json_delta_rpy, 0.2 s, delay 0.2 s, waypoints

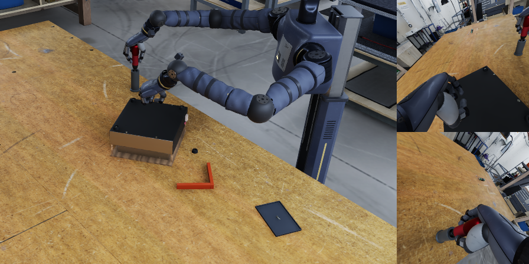R 698 -314 156, -4 -2 -100, 98 -17 -4, 22, tips 15 28 124, 23 65 125, 6 66 124, -10 42 56, -22 42 51. L 654 149 199, -10 -26 -96, -94 35 0, 2, tips 17 -35 106, 18 -60 108, 6 -43 74, -10 -40 66, -21 -39 60. Base. Camera 794 1779 1152, -16 -82 -55, -99 15 6

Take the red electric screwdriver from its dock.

{"right": {"position": {"x": -1.1, "y": 1.6, "z": 32.0}, "rotation": {"roll": -0.2, "pitch": 0.0, "yaw": 0.0}, "grip": 0.09, "thumb": {"thumb_x": 1.9, "thumb_y": 20.2, "thumb_z": -6.7}, "index": {"index_x": -1.0, "index_y": -8.0, "index_z": -2.2}, "middle": {"middle_x": 0.5, "middle_y": -8.2, "middle_z": -3.0}, "ring": {"ring_x": 0.3, "ring_y": 1.8, "ring_z": -0.9}, "little": {"little_x": 0.3, "little_y": 0.1, "little_z": 0.3}}, "left": {"position": {"x": 0.1, "y": -0.3, "z": 0.6}, "grip": 0.03, "thumb": {"thumb_x": -0.1, "thumb_y": 0.1, "thumb_z": 0.0}, "index": {"index_x": 1.1, "index_y": 0.6, "index_z": -0.3}, "middle": {"middle_x": -0.1, "middle_y": -0.8, "middle_z": -0.4}, "little": {"little_x": 0.2, "little_y": 0.0, "little_z": 0.1}}}
